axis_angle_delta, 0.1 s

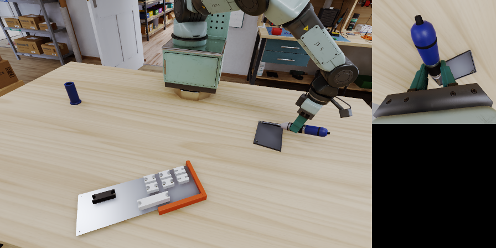R 256 438 817, -7 -13 -99, 86 -51 0, 32. Camera 897 161 1247, -77 -16 -61, -23 97 3

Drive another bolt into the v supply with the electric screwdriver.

position: -0.2 -0.3 -0.1; rotation: 0.63 0.07 -0.78 0.6; gripper: 0.0
